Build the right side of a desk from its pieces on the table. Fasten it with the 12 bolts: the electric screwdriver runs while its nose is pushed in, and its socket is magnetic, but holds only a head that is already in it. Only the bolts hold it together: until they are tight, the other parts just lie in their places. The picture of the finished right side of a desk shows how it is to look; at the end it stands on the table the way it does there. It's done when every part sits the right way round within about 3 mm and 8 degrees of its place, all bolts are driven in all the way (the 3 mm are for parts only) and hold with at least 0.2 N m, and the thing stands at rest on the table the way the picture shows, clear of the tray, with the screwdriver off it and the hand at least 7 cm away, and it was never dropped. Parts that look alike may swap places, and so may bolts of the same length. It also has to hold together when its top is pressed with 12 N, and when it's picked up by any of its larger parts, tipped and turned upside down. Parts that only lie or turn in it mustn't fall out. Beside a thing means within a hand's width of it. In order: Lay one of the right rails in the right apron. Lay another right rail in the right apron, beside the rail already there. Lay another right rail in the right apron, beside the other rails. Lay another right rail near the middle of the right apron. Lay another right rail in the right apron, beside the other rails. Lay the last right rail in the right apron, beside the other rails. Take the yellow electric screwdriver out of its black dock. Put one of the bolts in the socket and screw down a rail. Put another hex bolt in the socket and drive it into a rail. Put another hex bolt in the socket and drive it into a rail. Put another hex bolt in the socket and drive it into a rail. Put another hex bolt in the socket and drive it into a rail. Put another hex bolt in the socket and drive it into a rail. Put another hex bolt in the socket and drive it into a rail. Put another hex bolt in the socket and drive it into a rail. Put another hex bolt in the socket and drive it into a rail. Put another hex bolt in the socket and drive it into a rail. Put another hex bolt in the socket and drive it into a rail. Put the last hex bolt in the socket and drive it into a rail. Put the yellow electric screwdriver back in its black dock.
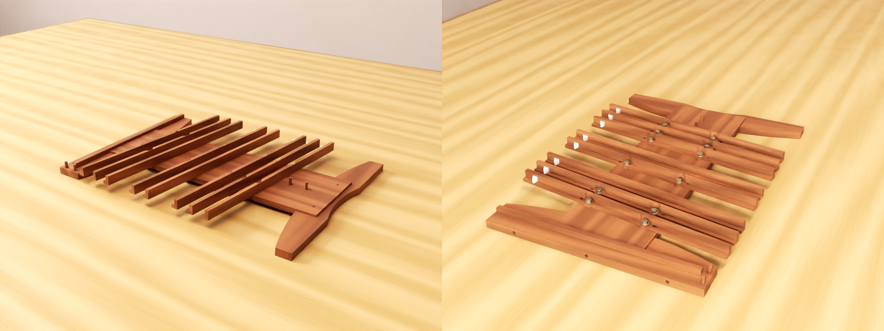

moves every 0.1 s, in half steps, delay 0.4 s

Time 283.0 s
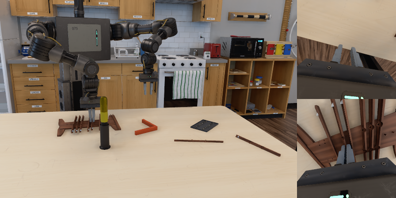C515 R428617563501600500402501480003e380520538 L501595628500600500404500473026e532494669

hold
hold
hold
hold
hold
R500500500
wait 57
R500502500
R500506500
R500508500
R498510501
R498508501
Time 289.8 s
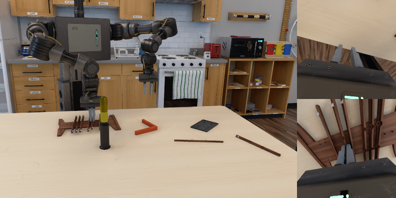C515 R429617563501600500402501480003e380520539 L501595628500600500404500473026e532494669

R500508500
R500506500
R501506502
hold
hold
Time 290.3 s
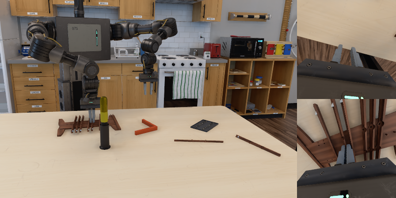C515 R428619563501600500402501480003e380521539 L501595628500600500404500473026e532494669

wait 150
R500502500
R500500500500500500514
R500498500500500500506
hold
hold
hold
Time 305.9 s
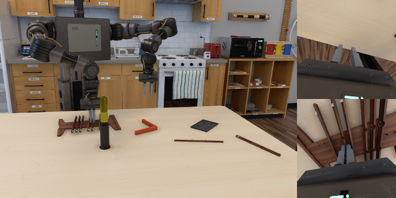C515 R429619563501600500402501480004e380521539 L501595628500600500404500473026e532494669

hold
L502500501
R500496500 L510498508500498500500
R498492501 L521496515500496500520
R498484501 L538494527500490500500
R498476501 L556490539500486500500
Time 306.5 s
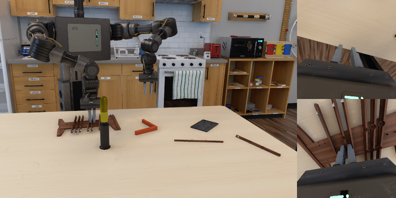C515 R429619563501600500402501480009e380521539 L501595628500600500404500473026e532494669

R496464495 L572484551500482500500
R491458490 L578480560500480500500
R486452485 L583480562500478500500e511486592
R477448485e477456485 L585482562500478500500e508498591
R474444482 L581484563500478500500
